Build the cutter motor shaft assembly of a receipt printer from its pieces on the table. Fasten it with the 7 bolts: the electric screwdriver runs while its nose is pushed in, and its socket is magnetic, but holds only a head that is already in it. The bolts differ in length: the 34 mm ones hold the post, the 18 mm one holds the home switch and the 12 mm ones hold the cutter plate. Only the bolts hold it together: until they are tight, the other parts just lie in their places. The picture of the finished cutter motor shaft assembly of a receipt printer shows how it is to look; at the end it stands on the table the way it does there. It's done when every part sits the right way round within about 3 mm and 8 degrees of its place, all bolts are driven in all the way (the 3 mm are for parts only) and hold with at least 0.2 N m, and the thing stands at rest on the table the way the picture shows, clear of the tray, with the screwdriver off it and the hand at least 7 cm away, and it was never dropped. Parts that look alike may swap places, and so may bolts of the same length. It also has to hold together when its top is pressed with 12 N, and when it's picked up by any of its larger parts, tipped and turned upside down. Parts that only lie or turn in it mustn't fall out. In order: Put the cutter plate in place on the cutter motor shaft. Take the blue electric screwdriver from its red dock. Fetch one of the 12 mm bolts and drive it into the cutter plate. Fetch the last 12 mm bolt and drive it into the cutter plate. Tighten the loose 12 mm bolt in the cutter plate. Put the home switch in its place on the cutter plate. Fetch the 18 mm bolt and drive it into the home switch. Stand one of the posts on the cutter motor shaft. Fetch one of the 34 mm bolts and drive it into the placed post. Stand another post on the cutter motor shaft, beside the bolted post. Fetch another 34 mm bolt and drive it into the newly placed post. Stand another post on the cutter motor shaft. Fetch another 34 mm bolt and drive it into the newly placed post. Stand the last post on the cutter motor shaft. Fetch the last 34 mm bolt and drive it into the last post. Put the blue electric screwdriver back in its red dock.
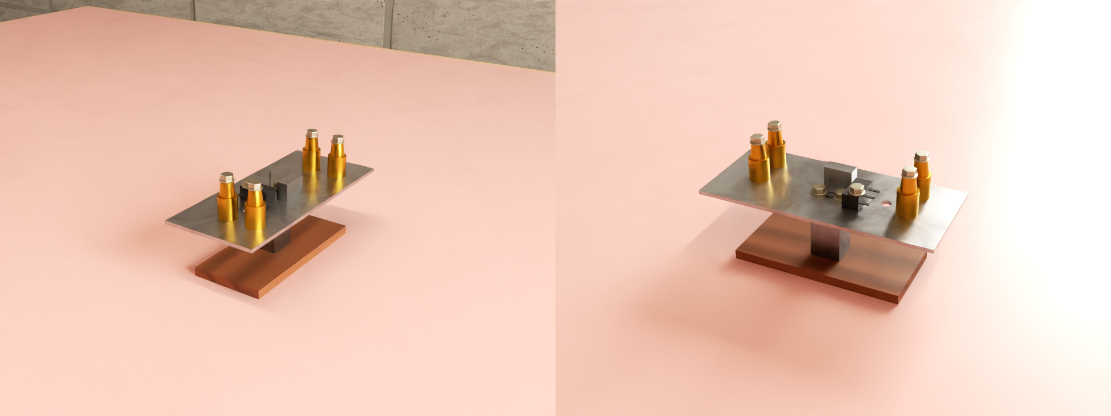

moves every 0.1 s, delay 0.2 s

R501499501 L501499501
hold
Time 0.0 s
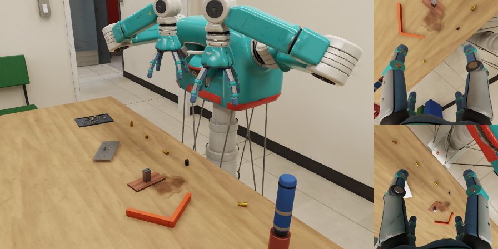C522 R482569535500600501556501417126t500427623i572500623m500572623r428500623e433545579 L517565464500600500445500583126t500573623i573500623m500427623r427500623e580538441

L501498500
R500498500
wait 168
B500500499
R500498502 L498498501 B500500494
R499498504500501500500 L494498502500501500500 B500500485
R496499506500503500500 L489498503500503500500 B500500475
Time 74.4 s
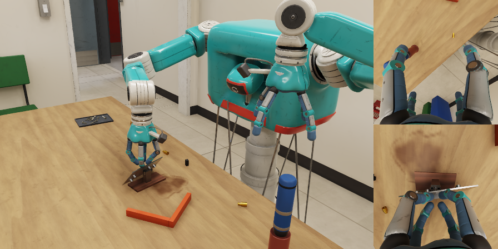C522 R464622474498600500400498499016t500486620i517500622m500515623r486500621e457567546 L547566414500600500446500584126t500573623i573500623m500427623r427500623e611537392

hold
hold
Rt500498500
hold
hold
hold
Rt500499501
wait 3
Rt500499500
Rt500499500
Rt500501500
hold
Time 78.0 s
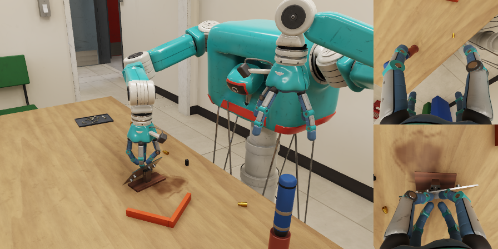C522 R464622474498600500400498499016t500486620i517500623m500515623r486500621e457567546 L547566414500600500446500584126t500573623i573500623m500427623r427500623e611537392

hold
hold
hold
Rt500499501
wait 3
Rt500499501
Rt500500501i502500500
hold
hold
Rt500499500
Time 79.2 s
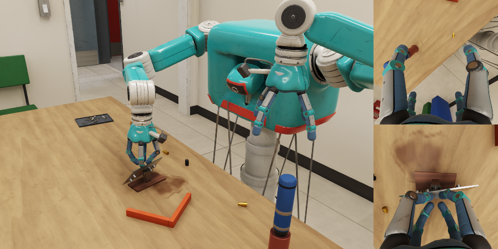C522 R464621474498600500400498499016t500486621i517500623m500515623r486500621e457567546 L547566414500600500446500584126t500573623i573500623m500427623r427500623e611537392

Rt500499499
hold
Ri503500501
hold
hold
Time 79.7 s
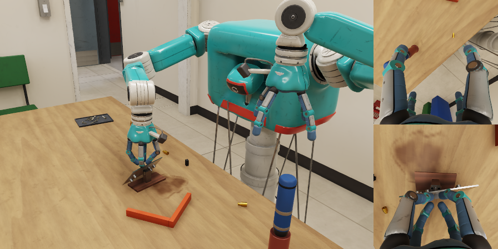C522 R464622474498600501400498499015t500486620i517500622m500515623r486500621e457567546 L547566414500600500446500584126t500573623i573500623m500427623r427500623e611537392

Ri502500502
hold
Rt500500501
Rt500500501
hold
hold
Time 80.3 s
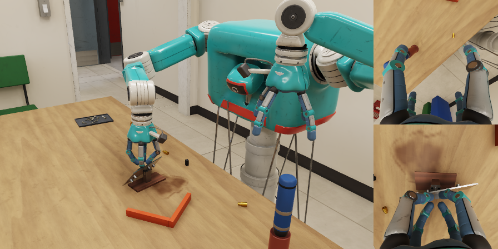C522 R464622474498600501400498499015t500486620i517500623m500515623r486500621e457567546 L547566414500600500446500584126t500573623i573500623m500427623r427500623e611537392

Rt500500499
Ri502500500
Rt500499500
Rt500498501m500504500r498500500
Rt500496502r496500501
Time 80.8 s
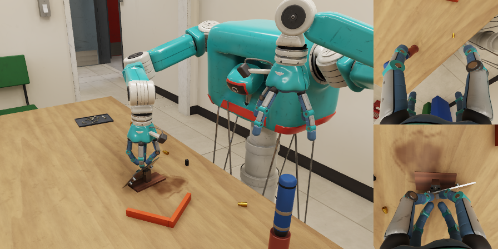C522 R465622474498600500400498499015t500487620i518500623m500515623r486500621e457567546 L547566414500600500446500584126t500573623i573500623m500427623r427500623e611537392

Rt500496503
Rt500496502r496500502
hold
hold
Rt500499500m500501500
hold
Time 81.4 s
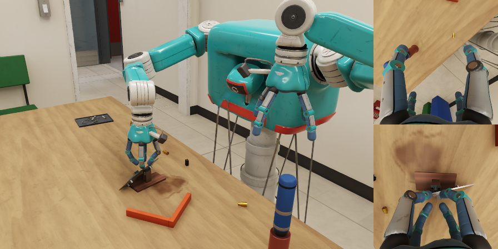C522 R465622474498600501400498499025t500481623i519500623m500519623r481500623e457567546 L547566414500600500446500584126t500573623i573500623m500427623r427500623e611537392

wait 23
R500499501
R499500502
R499500502
R499500502
hold
R499499501
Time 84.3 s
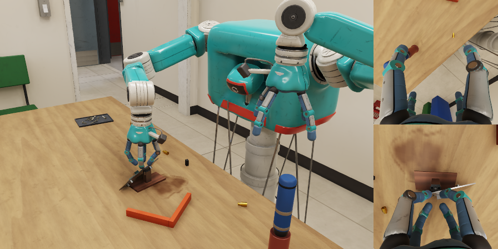C522 R464622475498600501400498499026t500481623i519500623m500520623r481500623e456567546 L547566414500600500446500584126t500573623i573500623m500427623r427500623e611537392

R499500501
R499500502
hold
R499500501
R499500502
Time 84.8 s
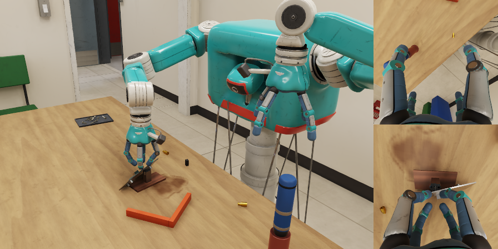C522 R463623475498600500400498499026t500480623i519500623m500520623r481500623e456567547 L547566414500600500446500584126t500573623i573500623m500427623r427500623e611537392

R499500502e498497501
hold
R498500502t500501501
hold
hold
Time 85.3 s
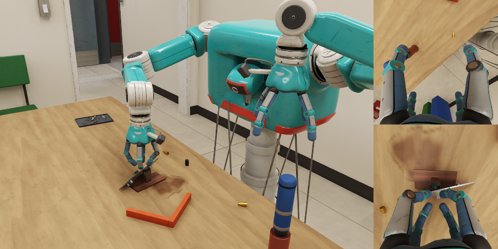C522 R463623475499600500400499499027t500479623i519500623m500520623r481500623e456566547 L547566414500600500446500584126t500573623i573500623m500427623r427500623e611538392

Rt500502500
R498500503t500502499
hold
R498500503t500503499
R498499503t500503499
R497499503
R497499503t500503499
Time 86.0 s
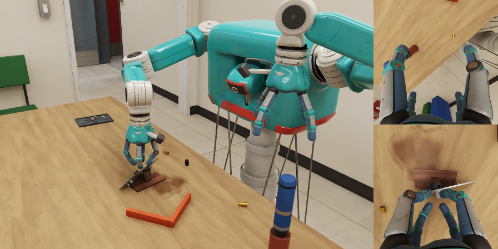C522 R463623476499600500400499499027t500479624i519500623m500520623r481500623e455566547 L547566414500600500446500584126t500573623i573500623m500427623r427500623e611538392

R497499503
R496498503t500503499
R496498503
Rt500503499
hold
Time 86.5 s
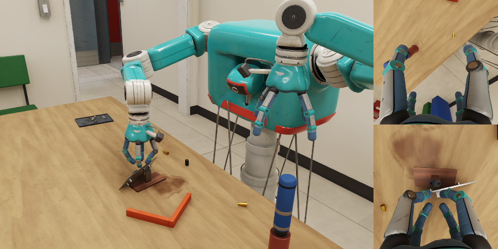C522 R462622476499600500400499499026t500480623i519500623m500520623r481500623e455566548 L547566414500600500446500584126t500573623i573500623m500427623r427500623e611538392

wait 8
Rt500502500
hold
hold
Rt500501499
hold
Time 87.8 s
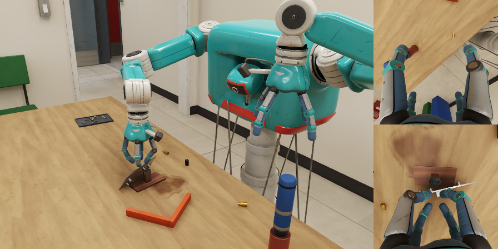C522 R462621477499600500400499499026t500481623i519500623m500520623r481500623e455566548 L547566414500600500446500584126t500573623i573500623m500427623r427500623e611538392

hold
hold
hold
hold
Rt500502500
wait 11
Rt500501500
hold
hold
Rt500502500
hold
hold
hold
hold
hold
hold
Rt500502499
hold
hold
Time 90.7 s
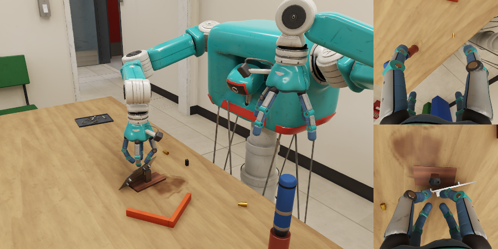C522 R462621476499600500400499499026t500480624i519500623m500520623r481500623e455566548 L547566414500600500446500584126t500573623i573500623m500427623r427500623e611538392

hold
hold
hold
hold
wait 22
Rt500501500
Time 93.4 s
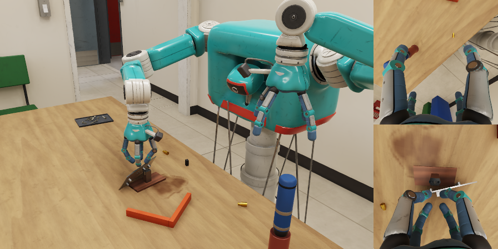C522 R462621477499600500400499499026t500480623i519500623m500520623r481500623e455566548 L547566414500600500446500584126t500573623i573500623m500427623r427500623e611538392

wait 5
Rt500502499
hold
hold
hold
hold
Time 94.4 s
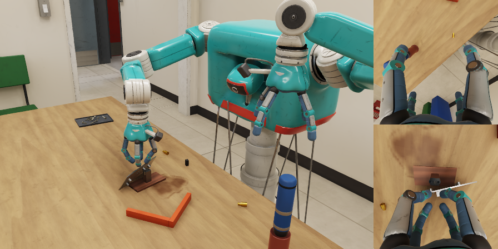C522 R462621477499600500400499499026t500480623i519500623m500520623r481500623e455566548 L547566414500600500446500584126t500573623i573500623m500427623r427500623e611538392

hold
hold
hold
hold
hold
hold
Rt500501500
hold
hold
hold
Rt500502500
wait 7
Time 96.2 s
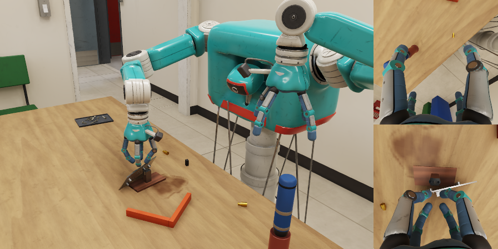C522 R462621477499600500400499499026t500480624i519500623m500520623r481500623e455566548 L547566414500600500446500584126t500573623i573500623m500427623r427500623e611538392

Rt500502499
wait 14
Rt500501500i502500500m500501500r499500500
R500500501
Rt500500499
R501501500t500500499r499500500
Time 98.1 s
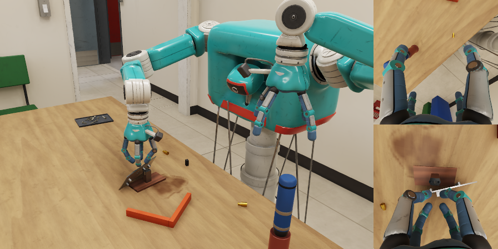C522 R462621477499600500400499499026t500480623i519500623m500520623r481500623e455566548 L547566414500600500446500584126t500573623i573500623m500427623r427500623e611538392

hold
R502500500t500500501
hold
R502499500
hold
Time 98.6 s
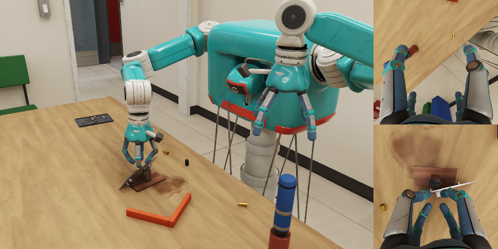C522 R462622476498600501400498499028t500479623i521500623m500521623r479500623e455566548 L547566414500600500446500584126t500573623i573500623m500427623r427500623e611538392

R503498499
hold
hold
R501498500
hold
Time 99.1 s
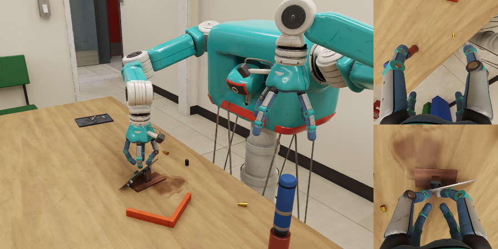C522 R463622476498600501400498499027t500480623i521500623m500521623r479500623e455566547 L547566414500600500446500584126t500573623i573500623m500427623r427500623e611538392

R501497500
R500495501
R500494501
R499492501
R499491501
R499490501
R499490501
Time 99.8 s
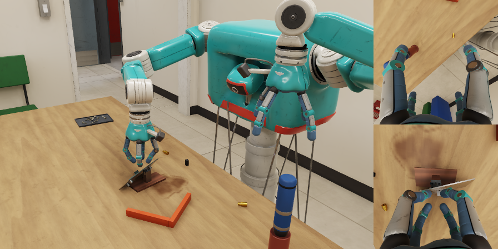C522 R463621476498600501400498499027t500480623i521500623m500521623r479500623e455565548 L547566414500600500446500584126t500573623i573500623m500427623r427500623e611538392

R499492501
R500494501
hold
hold
hold
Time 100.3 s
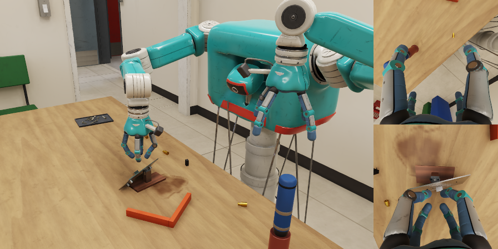C522 R462617476498600501400498499027t500480623i521500623m500521623r479500623e454564548 L547566414500600500446500584126t500573623i573500623m500427623r427500623e611538392

hold
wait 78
R500498500
R499499501498499498500
R497500501496498494500
R494503502494497489500
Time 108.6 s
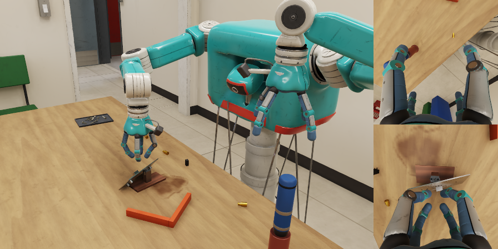C522 R462617476499600500400499499027t500480623i521500623m500521623r479500623e454563548 L547566414500600500446500584126t500573623i573500623m500427623r427500623e611538392

R492504503491495485500
R491506504488494482500
R489506504487494481500
R489506504487494481500
R490507504486494482500
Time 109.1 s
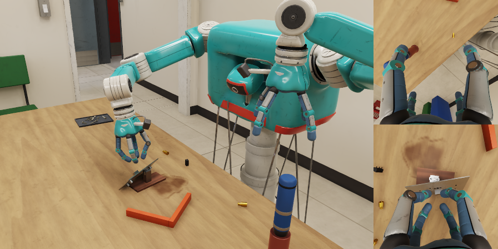C522 R458620477525596485403523489027t500480623i521500623m500521623r479500623e452569556 L547566414500600500446500584126t500573623i573500623m500427623r427500623e611538392

R490507505486494483500
R490507504486495483500
R492506503488496485500
R494505503490497488500
R496502503493497492500
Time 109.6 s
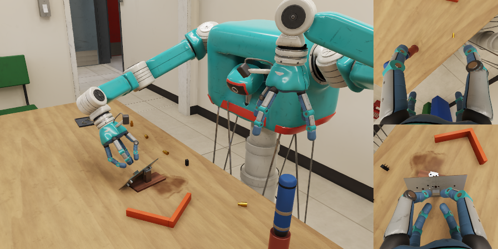C522 R453624479557575467418549470027t500480623i521500623m500521623r479500623e454579562 L547566414500600500446500584126t500573623i573500623m500427623r427500623e611538392

R498501502495498495500
R499499501
hold
R500498500500500500500
hold
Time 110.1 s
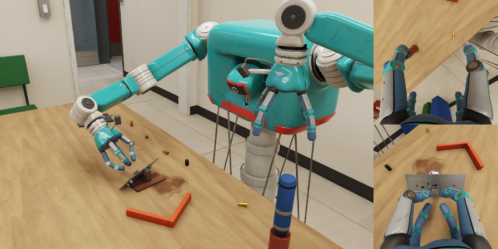C522 R452625479566565462425554462027t500480623i521500623m500521623r479500623e456582561 L547566414500600500446500584126t500573623i573500623m500427623r427500623e611538392

hold
R501498501
hold
hold
hold
hold
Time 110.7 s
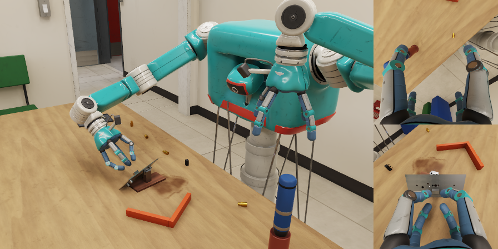C522 R452625479566565462425554462027t500480623i521500623m500521623r479500623e456582561 L547566414500600500446500584126t500573623i573500623m500427623r427500623e611538392

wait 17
R502500499
R507504497
R511508496
R511509495500501500500
R509508496
R507506497
R505503498
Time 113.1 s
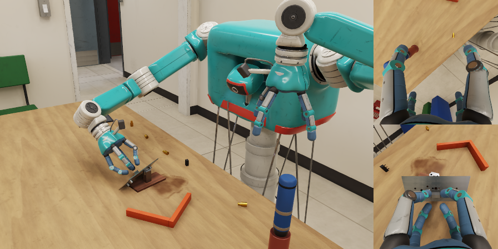C522 R455629477566565462425554463027t500480623i521500623m500521623r479500623e457584560 L547566414500600500446500584126t500573623i573500623m500427623r427500623e611538392

R503501499
hold
hold
R500499500
hold
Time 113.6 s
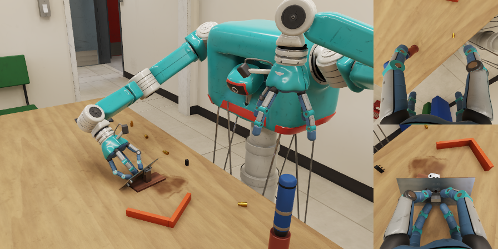C522 R457632476566565461425554463027t500480623i521500623m500521623r479500623e459586559 L547566414500600500446500584126t500573623i573500623m500427623r427500623e611538392

R501498500
R501498500
R501499500
hold
R502499501
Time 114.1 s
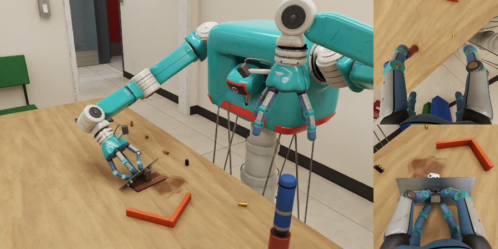C522 R457632476566565461425554463027t500480623i521500623m500521623r479500623e459586559 L547566414500600500446500584126t500573623i573500623m500427623r427500623e611538392

hold
hold
Rt500499500
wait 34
R500497500
hold
R500497501
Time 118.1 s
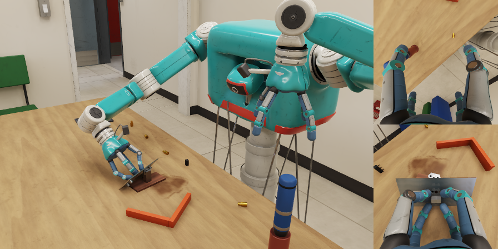C522 R458632476566565461425554463028t500479623i521500623m500521623r479500623e459586559 L547566414500600500446500584126t500573623i573500623m500427623r427500623e611538392

R501497501
R501497500
hold
R501497499
hold
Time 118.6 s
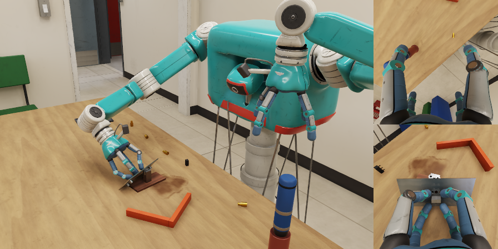C522 R458632476566565461425554463028t500479623i521500623m500521623r479500623e459586560 L547566414500600500446500584126t500573623i573500623m500427623r427500623e611538392

hold
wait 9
Rt500505500i495500500m500497501r505500500
Rt500506500m500496501
Rt500506500i494500500m500495500r505500500
Rt500506500i494500500m500494500r506500500
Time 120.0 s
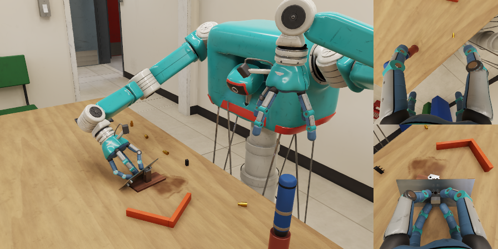C522 R458631476566565461425554463026t500481624i519500623m500520623r481500623e459586559 L547566414500600500446500584126t500573623i573500623m500427623r427500623e611538392

Rt500506500i494500500m500494500r506500500
Rt500506500i494500500m500494500r506500500
Rt500506499i494500499m500498499r501500499
Rt500503499i497500499m500496498r505500498
Rt500511493i485500491m500483490r518500490
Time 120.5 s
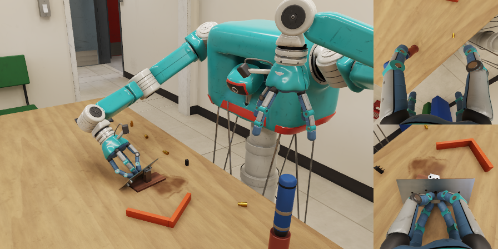C522 R458631476566565461425554463012t500489624i512500624m500514625r486500625e459586559 L547566414500600500446500584126t500573623i573500623m500427623r427500623e611538392

Rt500519487i474500481m500471480r530500480
Rt500524482i468500473m500465472r536500471
Rt500523483i470500475m500467474r534500473
Rm500468475
Rt500522484r533500474
Ri470500476
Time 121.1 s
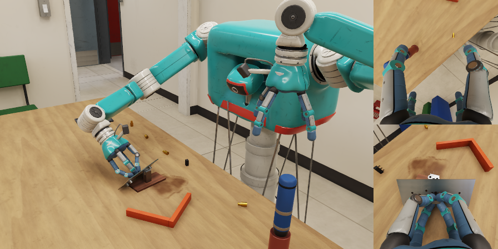C522 R458632476566565461425554463007t500491623i509500622m500512623r488500623e459586559 L547566414500600500446500584126t500573623i573500623m500427623r427500623e611538392

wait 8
Rm499468476
Rm499468476
Rm499468476
Rm499468476
Rm499468476
Rm499468476
Rm499468476
Rm499468476
Rm499468476
Rm499468476
Rm499468476
Rm499468476
Rm499468476
Rm499468476
Rm499468476
Rm499468476
Rm499468476
Rm499468476
Rm499468476
Rm499468476
Rm499468476
Rm499468476
Rm499468476
Rm499468475
Rm498468475
R500496501m498468475
R499493501m498468475
R497489502m498468475
R497484502501500501500m498468475
R498483502503501503500m498468475e492490506
R500485502505502505500i470501476m498468475
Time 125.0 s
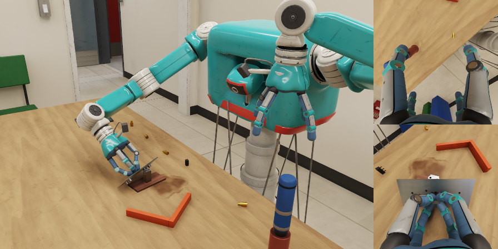C522 R457630476566565461425554463007t500491623i509500622m500512623r488500623e458585560 L547566414500600500446500584126t500573623i573500623m500427623r427500623e611538392

R501488502507502507500i470501476m498468475
R502490502508503509500t499522483i470501476m498468475
R504491502508503509500t499522483i470501476m498468475
R504491502509503509500i470501476m498468475
R503490501509504509500t499522484m498468476
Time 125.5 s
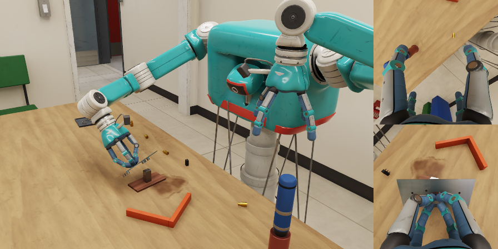C522 R456624477557575467418549471007t500491623i509500622m500512623r488500623e454580562 L547566414500600500446500584126t500573623i573500623m500427623r427500623e611538392

R504490501508504509500t499522484m498468476
R504490501508504509500t499522484i470501476m498468475
R504490502508504509500t499522484i470501476m498468475
R504490501507504509500t499522484m498468476
R504490501507504510500t499522484m498468476
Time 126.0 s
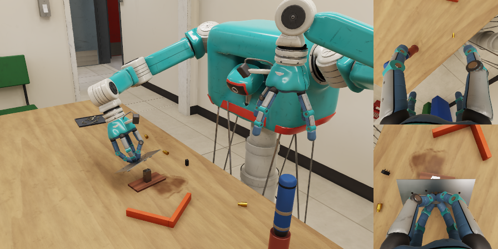C522 R458620478540588477409538485007t500491622i509500622m500512623r488500623e452574561 L547566414500600500446500584126t500573623i573500623m500427623r427500623e611538392

R504490502508504510500t499522484m498468476
R504490501508504509500t499522484i471501476m498468475r533501473
R504491500507504509500t499522484i471501476m498468475r533501473
R503491500506504510500t499522484m498469476r533501474
R503492501506503509500t499522484m498469476r533501474
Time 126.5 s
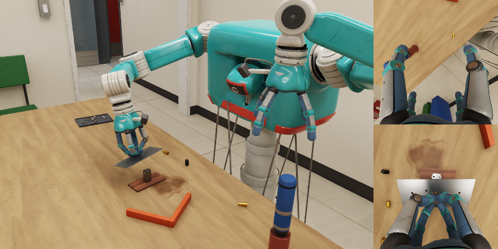C522 R459616479522597488403522496007t500491622i509500622m500512623r488500623e451568558 L547566414500600500446500584126t500573623i573500623m500427623r427500623e611538392

R504492501505503508500t499522484m498469476r533501474
R503493500504503506500t499522484m498469476r533501474
R502495501503502504500t499522484m498469476r533501474
Rt499522484m498469476r533501474
R501497501500500501500t499522484m498469476r533501474
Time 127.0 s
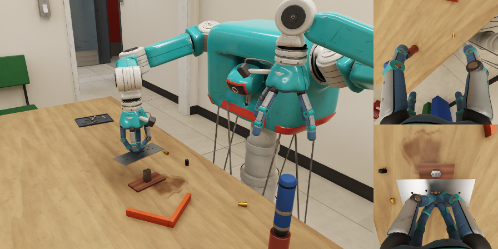C522 R460613479506600497400506504007t500491622i509500622m500512623r488500623e452563553 L547566414500600500446500584126t500573623i573500623m500427623r427500623e611538392

Rt499522484m498469476r533501474
Rt499522484m498469476r533501474
Rt499522484i471501476m498469475r533501473
Rt499522484i471501476m497469475r533501473
Rt499522484i471501477m497469476r533501474
Rt499522484i471501477m497469476r533501474
Rt499522484i471501476m497469476r533501473
Rt499522484i471501476m497469476r533501473
Rt499522484i471501476m497469476r533501473
Rt499522484i471501477m497469476r533501474
Rt499522484i471501477m497469476r533501474
Rt499522484i471501476m497469476r533501473
Rt499522484i471501476m497469476r533501473
Rt499522484i471501476m497469476r533501473
Rt499522484i471501477m497469476r533501474
Rt499522484i471501477m497469476r533501474
Rt499522484i471501476m497469476r533501473
Rt499522484i471501476m497469476r533501473
Rt499522484i471501476m497469476r533501473
Rt499522484i471501477m497469476r533501473
Rt499522484i471501477m497469476r533501473
Rt499522484i471501477m497469476r533501473
Rt499522484i471501477m497469476r533501473
Rt499522484i471501477m497469476r533501473
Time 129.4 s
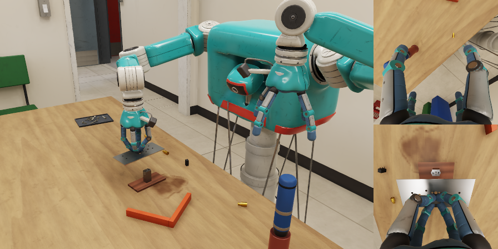C522 R460613479504600498400504505007t500491622i509500622m500512623r488500623e452562552 L547566414500600500446500584126t500573623i573500623m500427623r427500623e611538392

Rt499522484i471501477m497469476r533501473
Rt499522484i471501477m497469476r533501473
Rt499522484i471501477m497469476r533501473
Rt499522484i471501477m497469476r533501473
Rt499522484i471501477m497469476r533501473
Rt499522484i471501477m497469476r533501473
Rt499522484i471501477m497469476r533501473
R504499497t499522484i471501477m497469476r533501473
R509502492500499501500t499522484i471501477m497469476r533501473
R513504488t499522484i471501477m497469476r533501473
R513504488499499501500t499522484i471501477m497469476r533501473e506500488
R509505492499499501500t499522484i471501477m497469476r533501473
R504505496t499522484i471501477m497469476r533501473
R502502499t499522484i471501477m497469476r533501473
